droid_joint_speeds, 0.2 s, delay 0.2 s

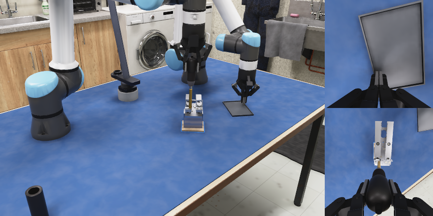R joints 32 7 93 99 88 -103, 438 -19 274, -4 3 -100, 71 71 -1, 35. L joints -8 4 139 143 90 124, 442 339 34, 0 0 -100, -74 -67 0, 0. Camera 1119 -760 592, -68 59 -44, 66 75 -1

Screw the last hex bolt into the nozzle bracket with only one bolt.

[0.00, 0.00, 0.00, 0.00, 0.00, 0.00, 1.00, 0.00, -0.02, -0.01, -0.03, 0.00, 0.00, 0.89]
